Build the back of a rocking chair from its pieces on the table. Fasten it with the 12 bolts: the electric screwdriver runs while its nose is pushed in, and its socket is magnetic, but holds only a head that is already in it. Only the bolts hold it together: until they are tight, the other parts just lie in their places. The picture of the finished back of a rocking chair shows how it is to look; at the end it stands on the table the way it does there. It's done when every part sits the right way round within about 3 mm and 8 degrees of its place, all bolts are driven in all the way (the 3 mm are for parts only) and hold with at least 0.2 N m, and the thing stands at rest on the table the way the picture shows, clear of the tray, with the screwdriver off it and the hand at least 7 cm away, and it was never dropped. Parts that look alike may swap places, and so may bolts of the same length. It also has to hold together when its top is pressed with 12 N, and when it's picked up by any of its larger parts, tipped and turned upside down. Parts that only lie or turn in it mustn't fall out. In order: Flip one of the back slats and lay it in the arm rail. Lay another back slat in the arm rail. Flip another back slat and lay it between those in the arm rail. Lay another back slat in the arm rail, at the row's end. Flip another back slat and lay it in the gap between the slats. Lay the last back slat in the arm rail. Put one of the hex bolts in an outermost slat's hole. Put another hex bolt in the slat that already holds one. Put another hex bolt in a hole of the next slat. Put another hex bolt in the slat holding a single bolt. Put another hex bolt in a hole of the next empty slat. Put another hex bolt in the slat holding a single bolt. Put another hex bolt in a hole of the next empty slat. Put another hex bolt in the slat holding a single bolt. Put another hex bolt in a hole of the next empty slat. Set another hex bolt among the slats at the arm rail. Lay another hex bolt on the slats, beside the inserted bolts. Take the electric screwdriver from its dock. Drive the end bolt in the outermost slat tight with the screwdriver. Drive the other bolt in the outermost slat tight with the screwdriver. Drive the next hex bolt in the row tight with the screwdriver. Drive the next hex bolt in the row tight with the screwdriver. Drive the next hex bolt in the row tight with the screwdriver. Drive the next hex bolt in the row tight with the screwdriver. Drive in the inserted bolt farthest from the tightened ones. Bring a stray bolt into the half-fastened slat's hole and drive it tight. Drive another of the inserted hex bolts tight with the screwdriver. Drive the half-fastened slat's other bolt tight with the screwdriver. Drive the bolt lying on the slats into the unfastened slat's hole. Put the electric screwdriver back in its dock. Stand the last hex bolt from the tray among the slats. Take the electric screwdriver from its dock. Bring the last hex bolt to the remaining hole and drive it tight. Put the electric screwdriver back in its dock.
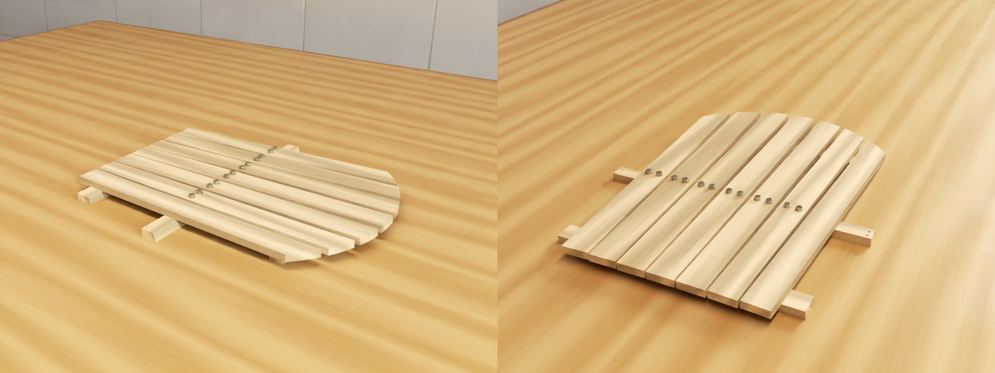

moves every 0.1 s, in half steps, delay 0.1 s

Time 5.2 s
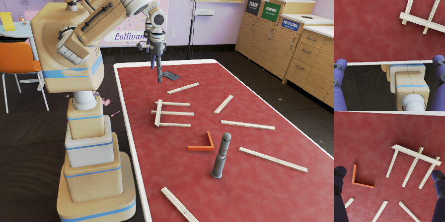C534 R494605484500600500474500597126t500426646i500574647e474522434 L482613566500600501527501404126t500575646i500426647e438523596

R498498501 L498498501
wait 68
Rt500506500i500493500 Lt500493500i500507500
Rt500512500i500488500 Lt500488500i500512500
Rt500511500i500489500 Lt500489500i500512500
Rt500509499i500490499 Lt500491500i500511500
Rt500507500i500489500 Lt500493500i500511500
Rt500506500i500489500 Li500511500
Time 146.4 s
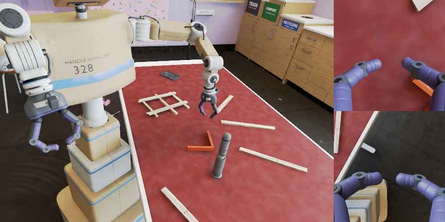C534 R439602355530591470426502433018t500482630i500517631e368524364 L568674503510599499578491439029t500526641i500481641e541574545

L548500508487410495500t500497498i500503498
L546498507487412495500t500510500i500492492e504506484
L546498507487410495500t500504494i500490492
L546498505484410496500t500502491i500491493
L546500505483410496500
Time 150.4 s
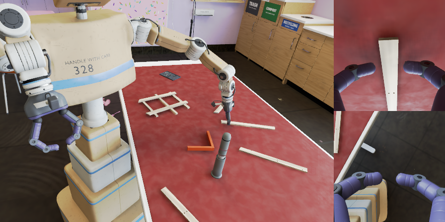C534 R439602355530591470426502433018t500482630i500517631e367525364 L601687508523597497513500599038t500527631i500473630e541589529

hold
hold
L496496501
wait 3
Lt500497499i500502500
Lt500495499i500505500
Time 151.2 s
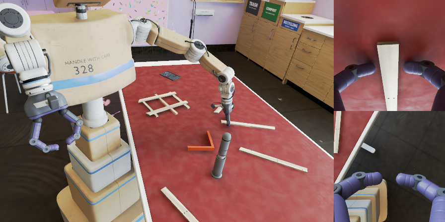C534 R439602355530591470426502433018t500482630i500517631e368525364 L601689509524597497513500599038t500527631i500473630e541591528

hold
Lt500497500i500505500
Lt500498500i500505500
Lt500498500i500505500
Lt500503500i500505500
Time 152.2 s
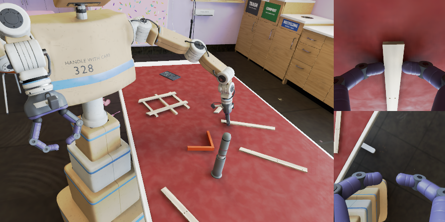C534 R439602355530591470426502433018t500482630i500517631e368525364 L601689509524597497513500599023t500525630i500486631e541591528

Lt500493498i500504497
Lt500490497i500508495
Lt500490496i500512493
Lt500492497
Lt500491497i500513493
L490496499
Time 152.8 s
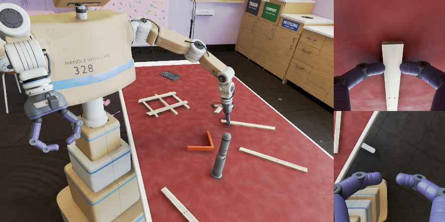C534 R439602355530591470426502433018t500482630i500517631e368525364 L601689509524597497513500599019t500522630i500487630e541591528

L483496496
L470498495t500491496
L457498491
L443496488
L434496483
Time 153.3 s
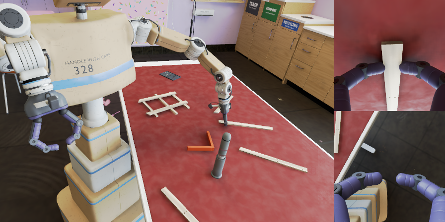C534 R439602355530591470426502433018t500482630i500517631e368525364 L596689507524597497513500599019t500522630i500486631e541589534

L430496482
L428496482
L430496482
L428496482
L429498480
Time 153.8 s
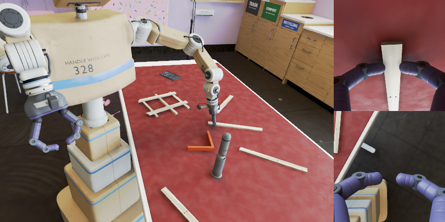C534 R439602355530591470426502433018t500482630i500517631e368525364 L580688503524597497513500599018t500522630i500487631e539588543

L429498480
L437498482
L446498484
L459498490
L474498496
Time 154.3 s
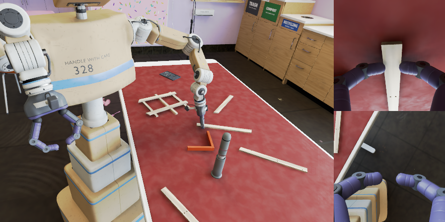C534 R439602355530591470426502433018t500482630i500517631e368525364 L562688498524597497513500599018t500522630i500487631e538589544

L486498498
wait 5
Lt500492496i500512494
Lt500496498i500505497
Lt500501500i500499500
Lt500503500i500497500
Lt500505500i500495500
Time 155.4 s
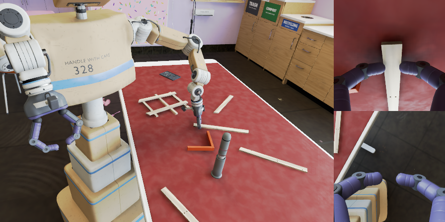C534 R439602355530591470426502433018t500482630i500517631e368525364 L558688497524597497513500599019t500522630i500487631e538589544

Lt500511501i500486500
Lt500505500i500488500
Lt500501500
hold
Li500499500
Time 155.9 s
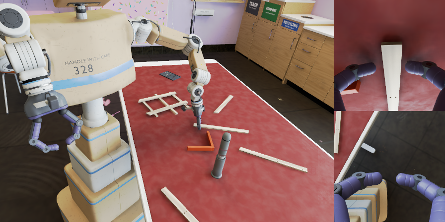C534 R439602355530591470426502433018t500482630i500517631e368525364 L558688497524597497513500599039t500530631i500474631e538589544

hold
L498490500
L500478500
L500464500e506480501
L500454500
L500462500
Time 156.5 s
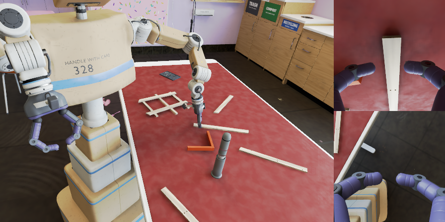C534 R439602355530591470426502433018t500482630i500517631e368525364 L559683497524597497513500599039t500528631i500473631e538587545

hold
L498494500
hold
hold
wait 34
L511494499500500502500
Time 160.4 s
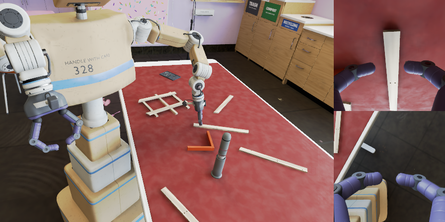C534 R439602355530591470426502433018t500482630i500517631e368525364 L559680497524597497513500599039t500528631i500473631e539585546

L525490498500500506500
L547486495501500513500
L568482492502500517500
L583476488503500519500
L585476489503500519500
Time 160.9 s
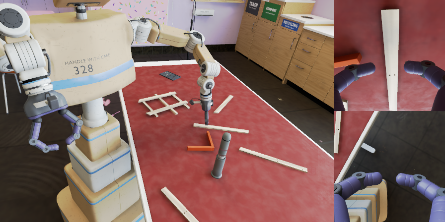C534 R439602355530591470426502433018t500482630i500517631e368525364 L569678496516599497513501599039t500528631i500473631e540584542

L568480491504500517500
L553482495503498513500
L536484497502498509500
L521488499
L511492499
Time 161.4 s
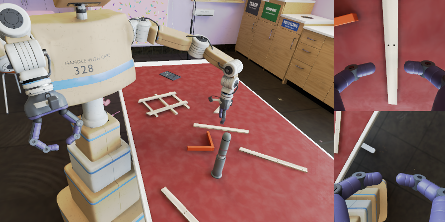C534 R439602355530591470426502433018t500482630i500517631e368525364 L585674493500600499513501599039t500528631i500473631e543583520

hold
hold
hold
L495496503500500500500
hold
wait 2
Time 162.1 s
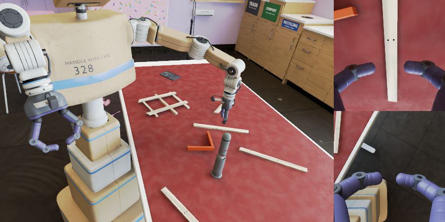C534 R439602355530591470426502433018t500482630i500517631e367525364 L587673493500600500513500599039t500528631i500473631e543583516

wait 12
L496504501
L495516503
L495532505
L495548505500500500500e478540439
L498552501
L500542498
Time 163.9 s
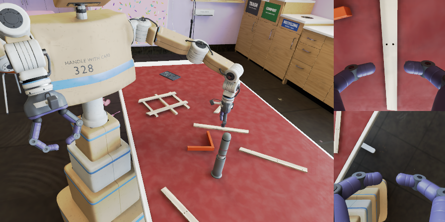C534 R439602355530591470426502433018t500482630i500517631e368524364 L587679494499600500513500599039t500528631i500473631e541588509

L500530500500502500500
L497518505
L495508505
hold
hold
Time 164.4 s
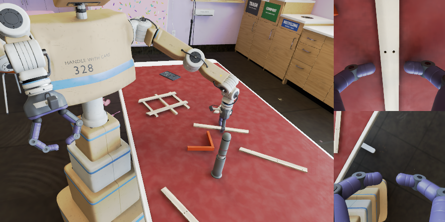C534 R439602355530591470426502433018t500482630i500517631e368524364 L587689494498600500514501599039t500528631i500473631e537594503

hold
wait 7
Lt500495500i500505500
hold
Li500505500
Lt500497500i500505500
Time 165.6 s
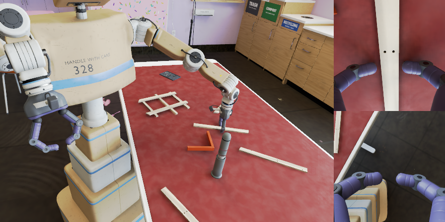C534 R439602355530591470426502433018t500482630i500517631e368524364 L587689494499600500513501599032t500525631i500476631e537595503

Li500505500
Lt500498499i500505500
Lt500497499i500505500
Lt500496500i500505500
Li500501500
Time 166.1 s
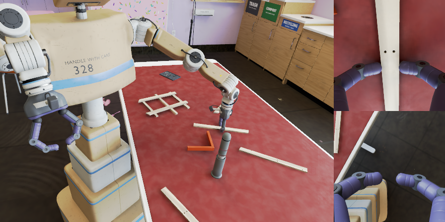C534 R439602355530591470426502433018t500482630i500517631e368524364 L587689494499600500513501599023t500521630i500482631e537595503

Lt500499499i500503498
Lt500499498i500505497
Lt500497498i500507497
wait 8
L495496503
L495492503
L493482502e510486509
L493468502e522466528
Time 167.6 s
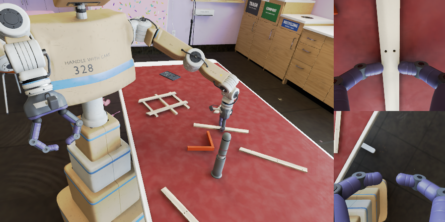C534 R439602355530591470426502433018t500482630i500517631e368524364 L587688494499600500513500599019t500520630i500484630e537594503

L491446502t500495498i500507497
L493424502
L493426502t500494497i500508496
L494440500i500510496
L494462499t500493496
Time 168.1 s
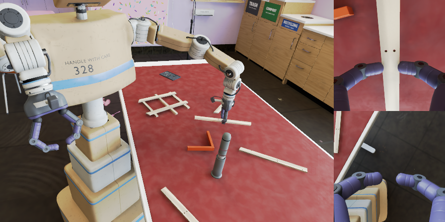C534 R439602355530591470426502433018t500482630i500517631e367525364 L587674494499600500514500599019t500520630i500484631e543582516

L494482500t500492496i500511495
Li500512494
Lt500491496i500514493
hold
hold
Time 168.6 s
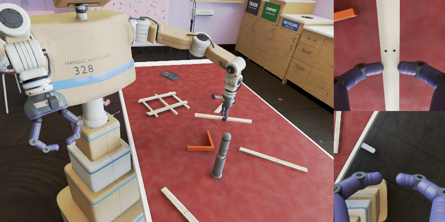C534 R439602355530591470426502433018t500482630i500517631e367525364 L587671494499600500514501599018t500519630i500484631e544579517

Lt500491495
hold
Li500514492
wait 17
B496503504
B485510513
B473517523
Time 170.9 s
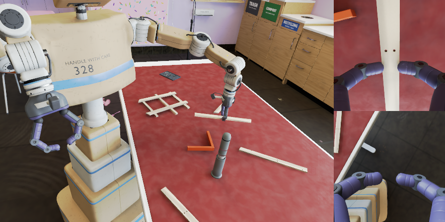C534 R440603356530591470426502432018t500482630i500517631e368525364 L587671496499600500513500599018t500519631i500485631e543579519

B463523531
B460525534
B463524532
B473517523
B486509512
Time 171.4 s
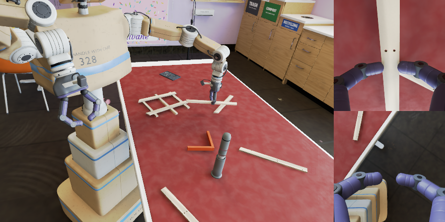C534 R447601382533590473434502425018t500482630i500517631e374525380 L578671537499600499502501600018t500519631i500485631e533579552

B491507509
B485514515
B475522524
B468527530
B466529533
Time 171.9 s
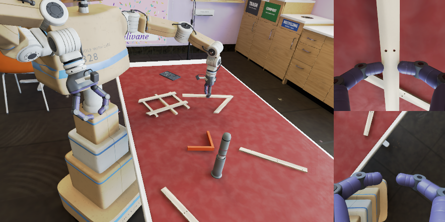C534 R452603394535591476439502421018t500482630i500517631e379525389 L573671558499600500495500600018t500519631i500485631e527579570

B469526530
B478519522
B489509510
hold
hold
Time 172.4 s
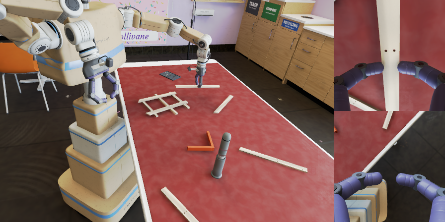C534 R456602413536591478445502416018t500482630i500517631e385525403 L564671585499600499488501599018t500519631i500485631e516579596

hold
hold
hold
hold
hold
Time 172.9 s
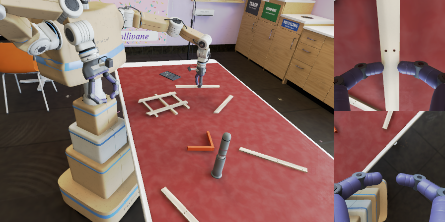C534 R456602413537590478445502416018t500482630i500517631e384525404 L564671585499600499488501599018t500519631i500485631e516579597

hold
hold
hold
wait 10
L492496498500504500500
L486496497500510500500
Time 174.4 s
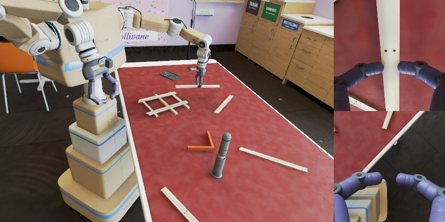C534 R456602413537591478445502416018t500482630i500517631e384525403 L564671585499600499488501599018t500519631i500485631e516579596

L479498493500520500500
L470498486500532500500
L463498484500544500500
L455498482499552498500
L450500479498556500500
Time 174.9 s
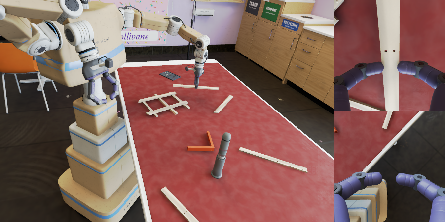C534 R456602413537591478445502416018t500482630i500517631e384525403 L559671582499600500511500599018t500519631i500485631e515578603

L450498479500556500500
L452498479500556500500
L450500477500558500500
L452500478500558500500
L451498475500558500500
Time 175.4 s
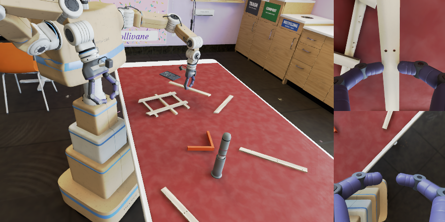C534 R456602413537591478445502416018t500482630i500517631e385525403 L548672577500600500555500583018t500519631i500485631e513576610

L452498478500556502500
L452500479500556502500e503494497
L452500479500558500500
L452500479500558500500
L450500477500558500500
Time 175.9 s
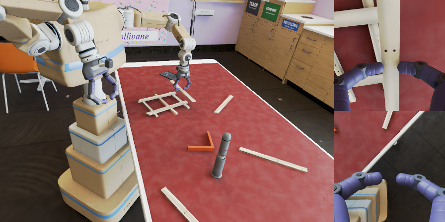C534 R456602413536591478445502416018t500482630i500517631e384525404 L535673571500600500590500543018t500519631i500485631e512575611

L450500479500558500500
L452500479502556500500
L452500478502556500500
L450500477500558502500
L450498477500558502500
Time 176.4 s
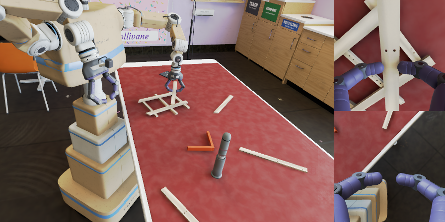C534 R456602413537591478445502416018t500482630i500517631e384525404 L521673564501600501599499486018t500519631i500485631e513576609

L452498478500556500500e509498473
L453500480500556500500
L453502480500556500500
L453504480502556500500
L457506483502550500500
